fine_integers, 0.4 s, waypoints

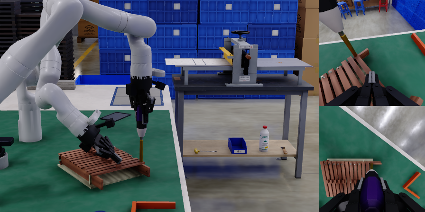R 556 -89 221, 0 0 -100, 57 -82 0, 34. L 464 -140 86, 71 0 -70, -9 -99 -8, 0. Camera 585 -1731 669, 2 97 -24, 100 -2 0
55568,-8851,22052,-29953,-9461,-52,3362,46362,-13977,8648,-28521,1800,-11969,0

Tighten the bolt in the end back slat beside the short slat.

55544,-8871,21757,-29941,-9462,-54,2382,46372,-13829,8166,-28508,1827,-11871,17
